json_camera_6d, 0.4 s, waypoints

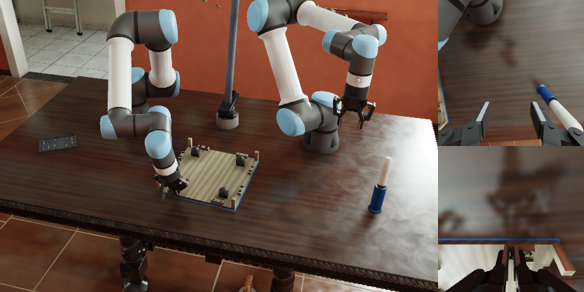R -154 151 1610, 12 57 81, -94 -19 27, 6. L 444 -80 1546, -1 83 56, 94 19 -27, 56. Camera 1075, 1 -83 -56
{"right": {"position": [-0.154, 0.151, 1.610], "rotation": [-0.309, 0.798, -0.518, -0.944, -0.190, 0.271], "gripper": 0.006}, "left": {"position": [0.444, -0.080, 1.546], "rotation": [0.334, -0.530, 0.779, 0.942, 0.195, -0.272], "gripper": 0.056}}

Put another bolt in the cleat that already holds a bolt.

{"right": {"position": [-0.154, 0.151, 1.610], "rotation": [-0.309, 0.798, -0.517, -0.944, -0.190, 0.271], "gripper": 0.021}, "left": {"position": [0.444, -0.080, 1.546], "rotation": [0.334, -0.530, 0.779, 0.942, 0.195, -0.272], "gripper": 0.056}}
